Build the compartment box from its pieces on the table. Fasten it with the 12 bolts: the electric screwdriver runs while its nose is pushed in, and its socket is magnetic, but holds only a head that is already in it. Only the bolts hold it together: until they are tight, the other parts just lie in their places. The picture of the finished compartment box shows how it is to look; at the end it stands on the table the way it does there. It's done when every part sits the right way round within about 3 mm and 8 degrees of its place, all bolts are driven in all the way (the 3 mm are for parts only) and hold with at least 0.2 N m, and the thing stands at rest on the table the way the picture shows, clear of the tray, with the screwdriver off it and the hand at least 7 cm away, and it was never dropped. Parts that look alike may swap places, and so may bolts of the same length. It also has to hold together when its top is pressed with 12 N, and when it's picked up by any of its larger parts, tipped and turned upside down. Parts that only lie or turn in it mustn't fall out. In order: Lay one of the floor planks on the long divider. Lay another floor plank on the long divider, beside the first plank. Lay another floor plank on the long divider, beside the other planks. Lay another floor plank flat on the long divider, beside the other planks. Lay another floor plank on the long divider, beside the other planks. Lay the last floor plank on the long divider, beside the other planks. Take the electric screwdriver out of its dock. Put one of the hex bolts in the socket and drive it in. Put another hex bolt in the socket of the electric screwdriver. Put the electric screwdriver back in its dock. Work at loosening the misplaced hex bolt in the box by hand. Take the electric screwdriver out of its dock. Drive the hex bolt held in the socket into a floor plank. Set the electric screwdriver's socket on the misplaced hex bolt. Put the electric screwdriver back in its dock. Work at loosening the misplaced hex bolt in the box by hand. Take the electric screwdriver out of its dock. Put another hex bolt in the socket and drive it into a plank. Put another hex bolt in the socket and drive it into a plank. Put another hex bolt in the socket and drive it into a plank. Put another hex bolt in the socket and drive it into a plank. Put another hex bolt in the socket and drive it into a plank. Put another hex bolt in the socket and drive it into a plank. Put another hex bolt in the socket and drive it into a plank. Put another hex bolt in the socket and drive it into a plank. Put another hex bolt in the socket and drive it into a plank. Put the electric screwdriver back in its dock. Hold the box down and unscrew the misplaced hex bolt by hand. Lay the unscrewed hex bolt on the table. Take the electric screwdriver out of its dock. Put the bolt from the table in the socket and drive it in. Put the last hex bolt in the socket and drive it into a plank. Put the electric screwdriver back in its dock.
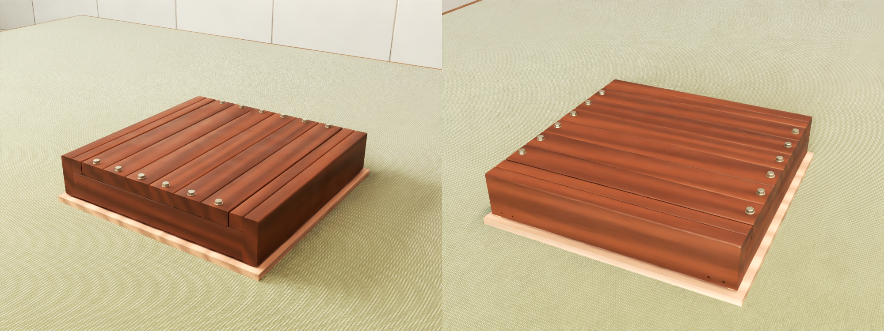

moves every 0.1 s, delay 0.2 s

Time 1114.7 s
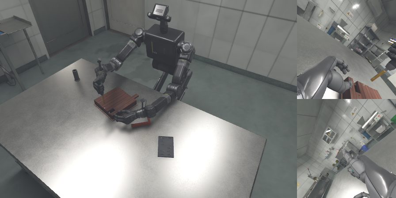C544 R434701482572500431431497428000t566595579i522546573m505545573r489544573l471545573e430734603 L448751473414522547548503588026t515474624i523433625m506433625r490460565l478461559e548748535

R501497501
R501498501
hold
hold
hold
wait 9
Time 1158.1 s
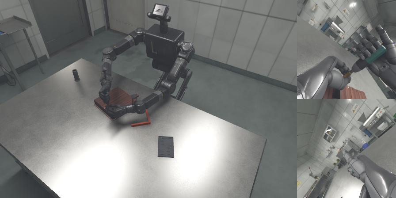C544 R443713473574498432432497426000t566595579i522546573m505545573r489544572l471545573e421712601 L431745483416514552553502585000t515460623i523448625m507448625r490457556l478459551e536743538

Lm499510494
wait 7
Li499505498m498510494
hold
hold
Lm497511494
hold
hold
Lm500510494
Lm500509494
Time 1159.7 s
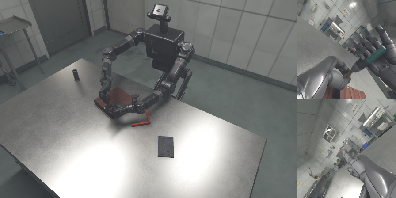C544 R443713473574498432432497426000t566595579i522546573m505545573r489544572l471545573e421712601 L431744483416514552553502585000t515460623i523448625m506449625r490457556l478459551e536743538

Lm499510494
Rt497501500m500500496 Lt500492497i500503499m498506496
Ri501500497m500500497r500500498 Lt500500501i500499500m500499500r500501501l500500501
Rt499500500l500500499 Lt500503501i500497501m501497501
Rm500500497 Lt500503500i500497500m501497500
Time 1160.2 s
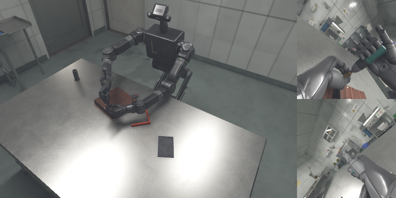C544 R443713473574498432432497427000t565595579i522546572m505545572r489544571l471545572e421712601 L431744483416514552553502585000t515459622i523449624m507450624r490457556l478458551e536743538

Rr500500498 Lt500502499i500497500m500498499
Rl500500499 Lt500501499i500497499m500499499
Rm500500497 Lt500506500i500493500m500492500r500500502l500501502
Lt500509500i500491500m500489499r500501505l500501504
Ri500500497r500500498 Lt500508501i500493501m499491500r500501505l501502505
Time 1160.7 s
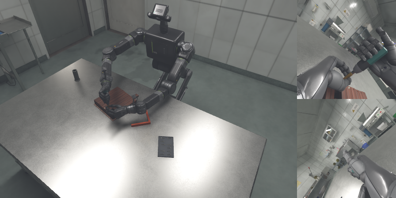C544 R443713473573498432432497427000t564595579i523546572m505544571r489544570l471545571e420712601 L432745482416514552553502585007t515466623i523443625m508444625r490458557l478458552e537743537

Lt500503501m499497501r500501505l500501504
Lt500498501m499500501r500501504l500501503
Rm500500497l500500499
Lt500498500r500500502l500500501
Ri500500497 Ll500500501
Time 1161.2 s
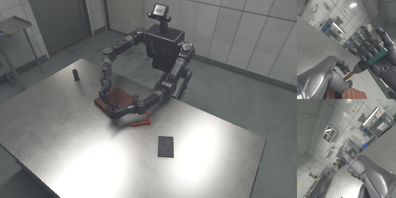C544 R443713473573498432432497427000t564595579i522546571m505544570r489543570l471545571e420712601 L432745482416514552553502585024t515473625i523434625m507434625r490460564l479461558e537743537

hold
hold
Rr499500498
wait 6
Rm500500497
hold
hold
Rr500500498
hold
hold
hold
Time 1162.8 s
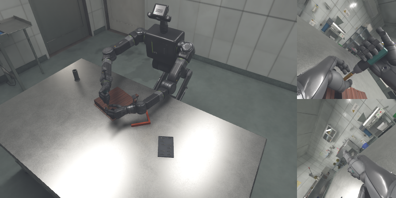C544 R443713473573498432432497427000t564595579i522546571m505543570r488543570l471545571e420712601 L432745482416514552553502585022t515471625i523434625m506434625r490460566l479461559e537743537

hold
hold
hold
hold
hold
hold
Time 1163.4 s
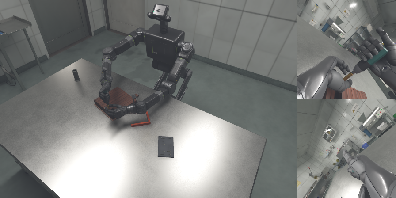C544 R443713473573498432432497427000t564595579i522545571m505543570r488543570l471545571e420712601 L432745482416514552553502585022t515471625i523434625m506434625r490460566l479461559e537743537

hold
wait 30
R501499500500501500500
R500499500500504500500
R500499499500507500500i500500497
R499499499500508500500r500500498
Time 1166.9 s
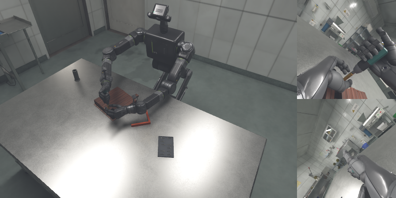C544 R443713472573498432432497427000t564595579i522545571m505543570r488543570l471545571e421712601 L432745482416514552553502585022t515471625i523434625m506434625r490460566l479461559e537743537

R499499499500508500500
R499499499500508500500l500500499
R498499500500507500500m500500497
Ri500500497
hold
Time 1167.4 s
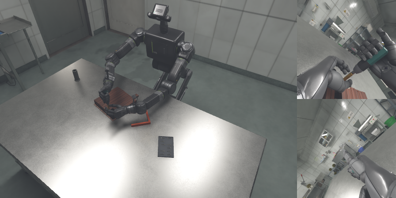C544 R442713471564499423423497436000t564595579i522545571m505543570r488543569l471545571e426725601 L432745482416514552553502585022t515471625i523434625m506434625r490460566l479461559e537743537

Rr500500498
hold
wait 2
R503499502500497500500
R504499503500493500500
R504499503500491500500
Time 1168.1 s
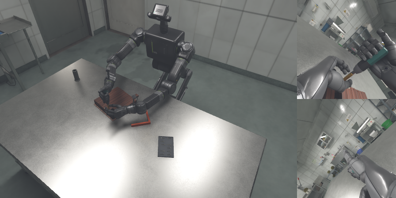C544 R441713471561499421421497439000t564595579i522545570m505543569r488542569l471545570e428728601 L432745482416514552553502585022t515471625i523434625m506434625r490460566l479461559e537743537

R503499504500491500500r500500498
R503499504500490500500
R502499504500490500500l500500499
R502499504500491500500
R502499505500491500500
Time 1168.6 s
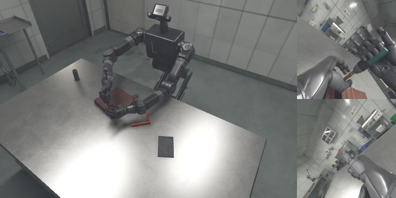C544 R443713472572499431431497428000t565595579i522545570m505543569r488542569l471545570e421714601 L432745482416514552553502585022t515471625i523434625m506434625r490460566l479461559e537743537

R503500505500490500500
R503500505500490500500
R502500503501493500500
hold
hold
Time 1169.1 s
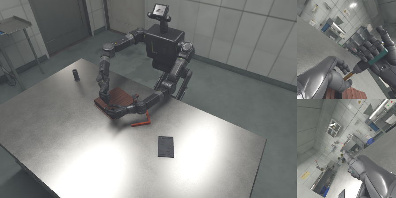C544 R444713475583498444444497417000t565595579i522545570m505543569r488542569l471545570e421701598 L432744482416514552553502585022t515471625i523434625m506434625r490460566l479461559e537743537

hold
hold
hold
R501500501500501500500
R500500500500504500500
